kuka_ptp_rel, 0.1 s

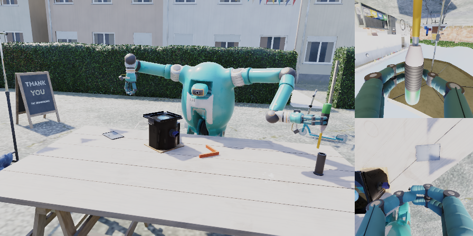R joints 63 89 -40 107 100 -101 147, 395 -389 298, -1 0 -100, -35 -94 0, 0, tips 0 -4 128, 12 3 129, -12 3 130. L joints 75 92 -108 97 12 -103 43, 367 743 293, 6 99 10, -100 6 1, 29, tips 0 23 145, 12 -23 146, -12 -23 146. Torso joints 487. Base. Camera 1718 630 587, -86 -43 -26, -46 89 3

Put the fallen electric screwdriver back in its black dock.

R: PTP_REL {A1 -0.10, A2 0.11, A3 0.03, A4 0.01, A5 0.05, A6 0.10, A7 -0.10}
L: PTP_REL {A1 0.04, A2 0.05, A3 0.01, A4 0.14, A5 -0.03, A6 -0.11, A7 -0.02}
L: GRIP(14.5)
SET_base({forward 4.3, left 2.2, turn_left 0.87})
